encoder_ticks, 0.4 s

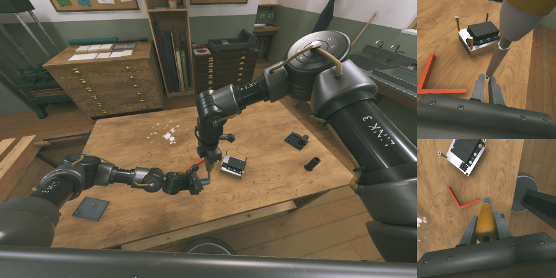R joints 106 -5 -118 100 -59 12 74, 452 12 286, -1 1 -100, -87 -50 0, 34. L joints 54 32 -108 105 -1 -27 -118, 448 22 108, 36 -67 -65, -88 -47 0, 11. Torso joints 867. Base. Camera 129 3 801, 66 2 -75, 3 -100 0
3254,1993,710,3181,1380,2180,2887,34,2666,2409,817,3240,2037,1736,703,11,867,0,0,2048

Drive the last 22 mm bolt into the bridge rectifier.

3258,1994,714,3182,1377,2184,2894,0,2673,2436,816,3277,2033,1727,701,11,867,0,0,2048
